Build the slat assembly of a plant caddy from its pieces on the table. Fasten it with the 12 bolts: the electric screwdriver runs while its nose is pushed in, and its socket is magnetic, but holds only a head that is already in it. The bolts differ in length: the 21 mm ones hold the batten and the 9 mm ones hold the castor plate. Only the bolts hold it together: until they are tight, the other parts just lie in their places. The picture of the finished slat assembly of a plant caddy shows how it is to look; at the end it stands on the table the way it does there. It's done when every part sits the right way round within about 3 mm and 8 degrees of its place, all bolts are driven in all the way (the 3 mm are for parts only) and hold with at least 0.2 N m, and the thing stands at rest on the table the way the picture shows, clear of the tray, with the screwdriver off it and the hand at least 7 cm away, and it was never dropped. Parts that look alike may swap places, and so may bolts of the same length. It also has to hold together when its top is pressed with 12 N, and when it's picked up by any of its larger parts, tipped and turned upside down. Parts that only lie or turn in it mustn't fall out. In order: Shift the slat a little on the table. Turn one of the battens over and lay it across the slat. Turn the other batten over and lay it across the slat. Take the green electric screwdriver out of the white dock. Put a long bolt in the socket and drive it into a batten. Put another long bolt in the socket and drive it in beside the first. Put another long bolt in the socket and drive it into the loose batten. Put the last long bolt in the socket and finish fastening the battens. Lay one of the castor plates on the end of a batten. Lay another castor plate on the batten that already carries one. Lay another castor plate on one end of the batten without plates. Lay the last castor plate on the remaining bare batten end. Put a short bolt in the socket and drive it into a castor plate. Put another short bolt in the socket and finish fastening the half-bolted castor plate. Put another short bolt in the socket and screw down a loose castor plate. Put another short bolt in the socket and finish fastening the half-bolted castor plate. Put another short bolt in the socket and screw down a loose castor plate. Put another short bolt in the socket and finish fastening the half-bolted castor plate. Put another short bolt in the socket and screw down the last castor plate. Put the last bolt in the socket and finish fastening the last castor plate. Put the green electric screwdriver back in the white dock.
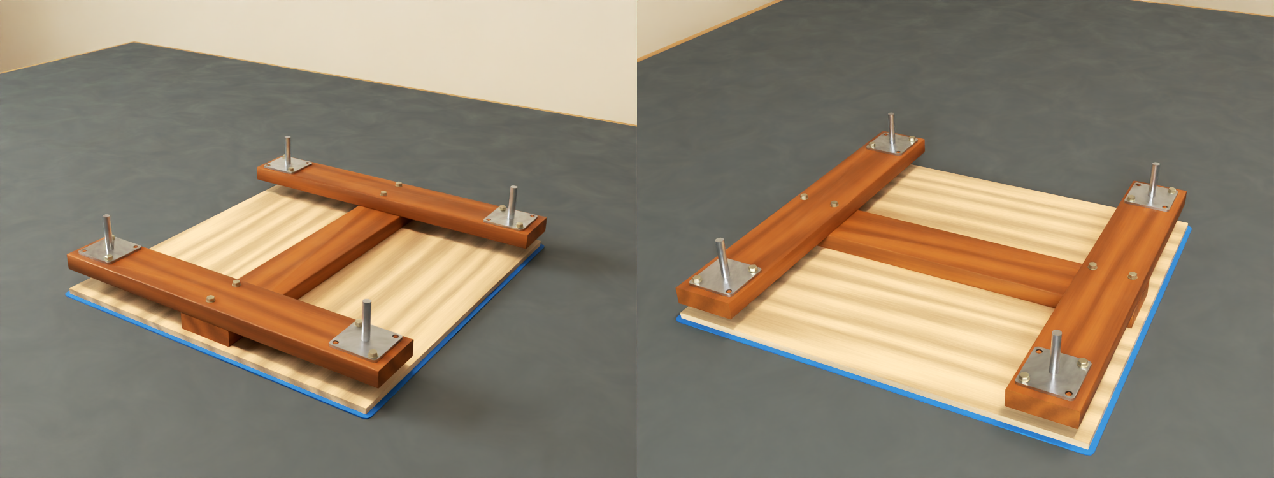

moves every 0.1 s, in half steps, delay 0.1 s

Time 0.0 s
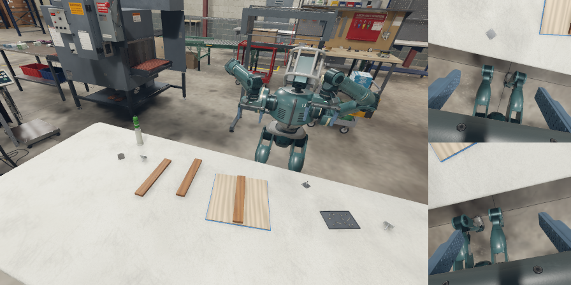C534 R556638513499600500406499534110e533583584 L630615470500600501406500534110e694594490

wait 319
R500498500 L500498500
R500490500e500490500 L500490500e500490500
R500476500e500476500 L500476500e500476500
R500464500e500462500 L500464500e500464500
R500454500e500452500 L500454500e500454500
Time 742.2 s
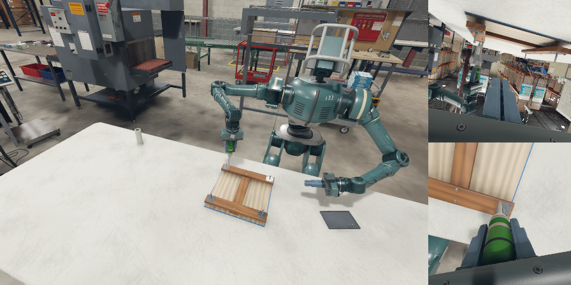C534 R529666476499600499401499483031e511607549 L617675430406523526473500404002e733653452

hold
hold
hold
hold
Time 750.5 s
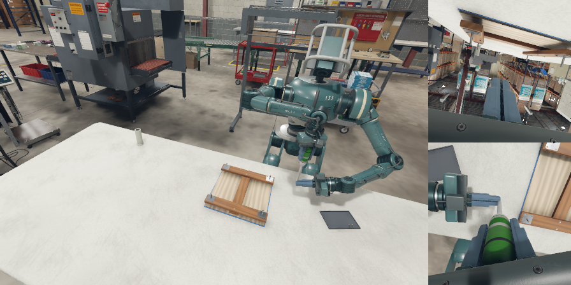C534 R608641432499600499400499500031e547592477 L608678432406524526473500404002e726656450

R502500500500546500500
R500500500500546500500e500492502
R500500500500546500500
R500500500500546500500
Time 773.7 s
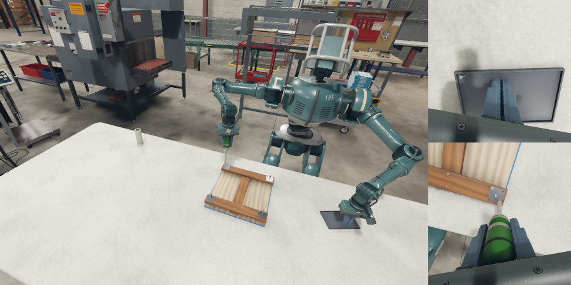C534 R525665485499600498401499483031e513606559 L661706395500600500402499522002e723633434

hold
hold
R500502500
R500500500
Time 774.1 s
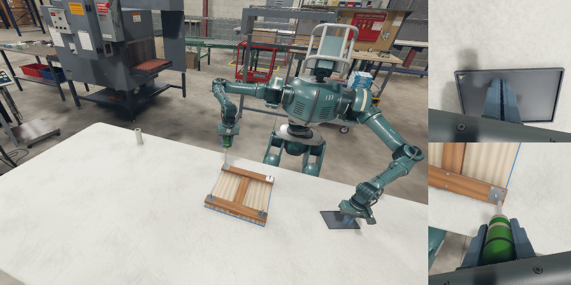C534 R525665485499600498401499483031e513606559 L661706395500600500402499522002e723633434

hold
R498500500
hold
R500502500
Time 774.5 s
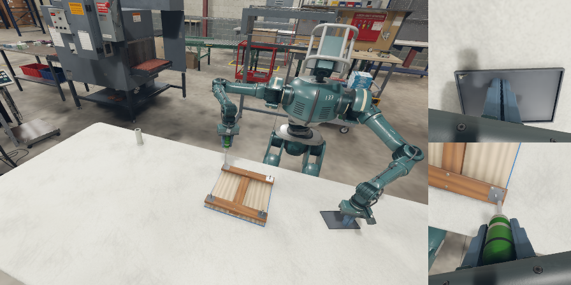C534 R525665485500600498401499483031e513606560 L661706395500600500402500522002e723633434

R500504500
hold
hold
hold
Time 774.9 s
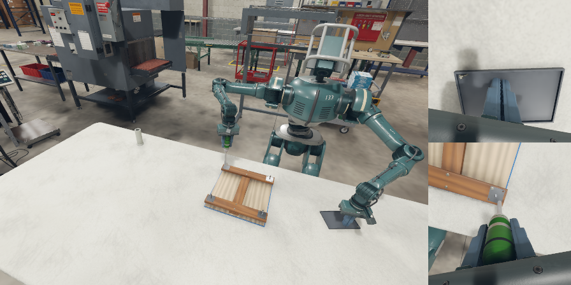C534 R525665485499600498401499483031e513606560 L661706395500600500402499522002e723633434

hold
hold
hold
hold
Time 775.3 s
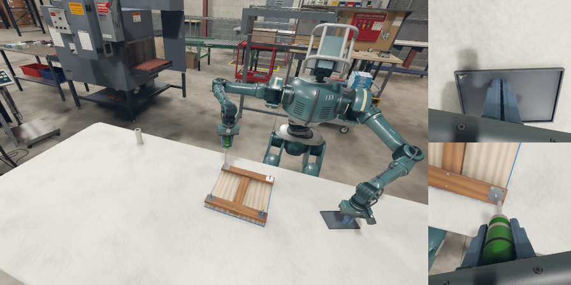C534 R525665485499600498401499483031e513606560 L661706395499600500402499522002e723633434

hold
hold
hold
hold
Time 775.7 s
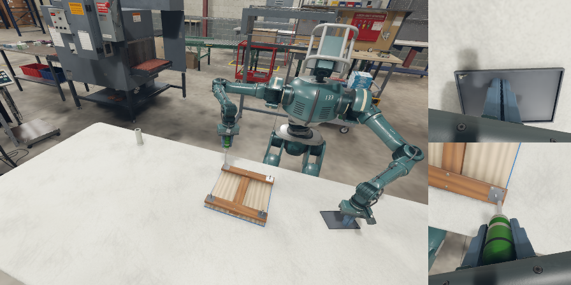C534 R525665485499600498401499483031e513606559 L661706395499600500402499522002e723633434

hold
hold
hold
hold
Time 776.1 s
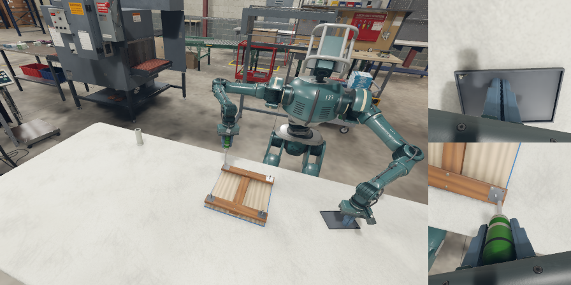C534 R525665485499600498401499483031e513606559 L661706395499600500402499522002e723633434

hold
hold
hold
hold
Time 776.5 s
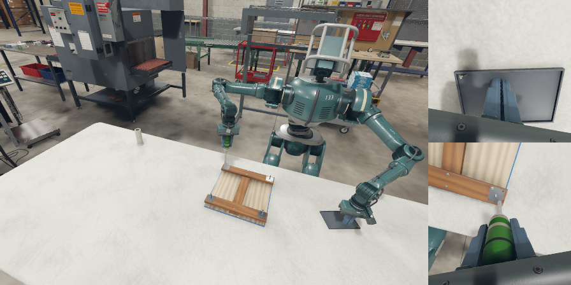C534 R525665485499600498401499483031e513606559 L661706395499600500402499522002e723633434

R498500498
hold
hold
hold
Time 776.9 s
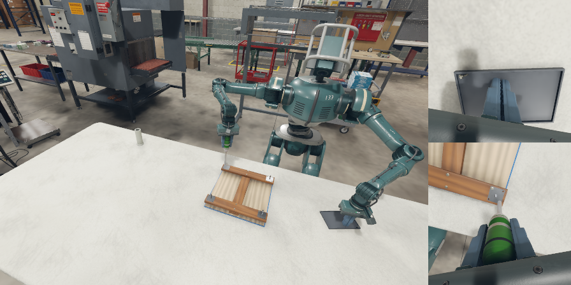C534 R525665485500600499401499483031e513606559 L661706395500600500402500522002e723633434

R500502500
R500504498
hold
hold
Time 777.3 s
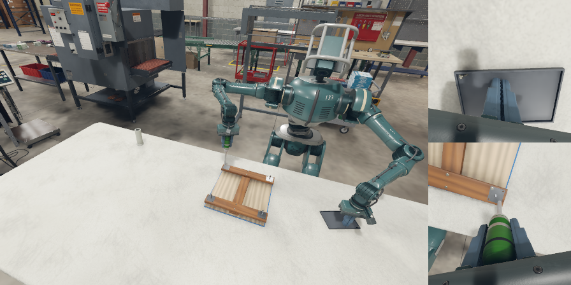C534 R525665485499600499401499483031e513606559 L661706395499600500402499522002e723633434

R498504500
hold
hold
hold
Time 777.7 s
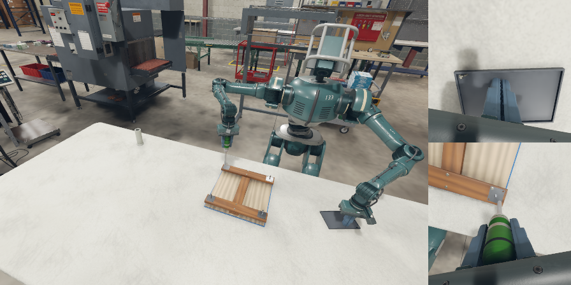C534 R525665485500600499401499483031e513606559 L661706395499600500402499522002e723633434

hold
hold
hold
hold
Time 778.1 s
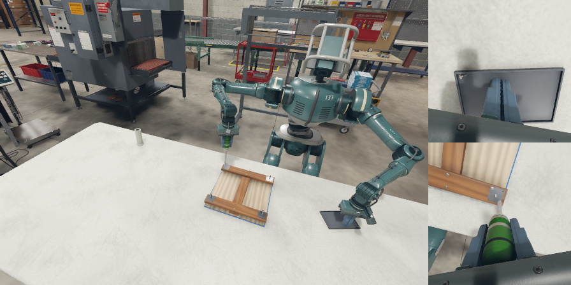C534 R525665485500600499401499483031e513606559 L661706395499600500402499522002e723633434

hold
hold
hold
hold
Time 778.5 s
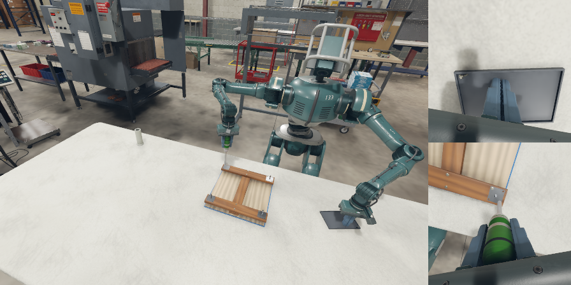C534 R525665485500600499401499483031e513606559 L661706395499600500402499522002e723633434

hold
hold
hold
hold
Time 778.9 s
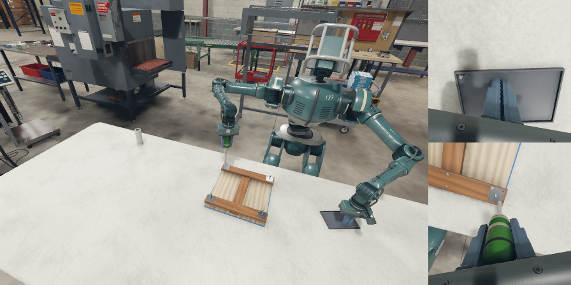C534 R525665485500600499401499483031e513606559 L661706395499600500402499522002e723633434

hold
R498500498
hold
hold
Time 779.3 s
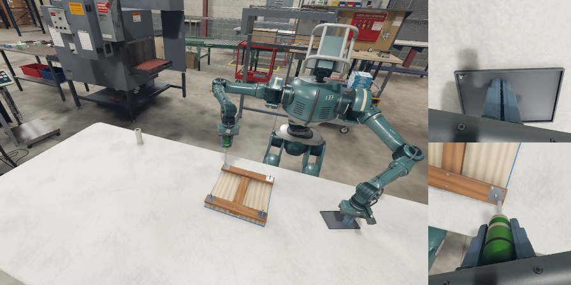C534 R525665485500600499401500483031e513606559 L661706395500600500402499522002e723633434

hold
R500504498
hold
hold
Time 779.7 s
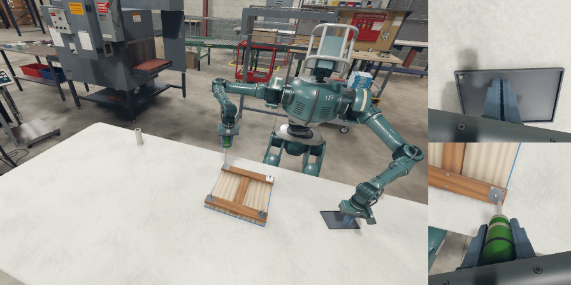C534 R525665485500600499401499484031e513606559 L661706395499600500402499522002e723633434

R498506500
hold
hold
hold
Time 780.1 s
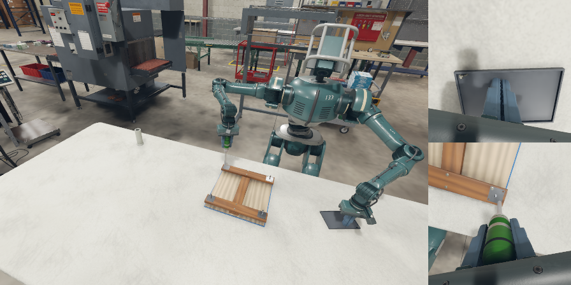C534 R525665485500600499401500483031e513606559 L661706395499600500402499522002e723633434

hold
hold
hold
hold
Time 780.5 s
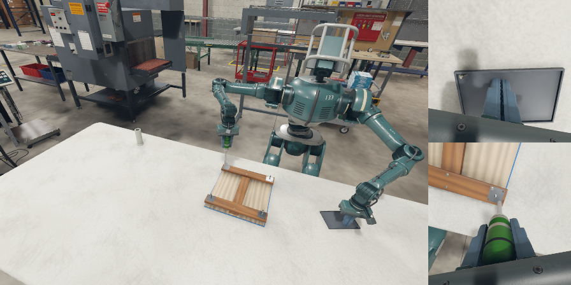C534 R525665485500600499401500483031e513606559 L661706395499600500402499522002e723633434

hold
hold
hold
hold
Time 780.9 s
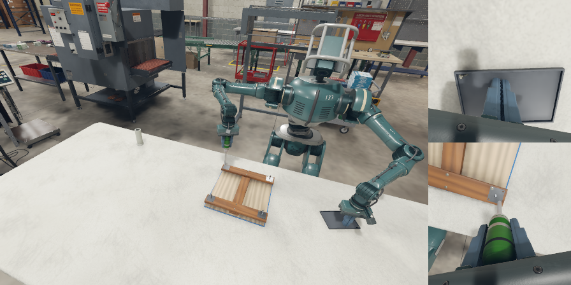C534 R525665485500600499401500483031e513606559 L661706395499600500402499522002e723633434

hold
hold
hold
hold
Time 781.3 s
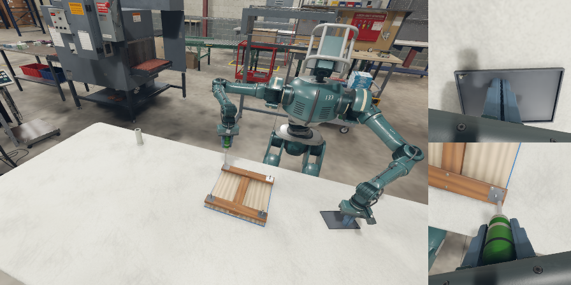C534 R525665485500600499401500483031e513606559 L661706395499600500402499522002e723633434

R500502498
R500500498
hold
hold
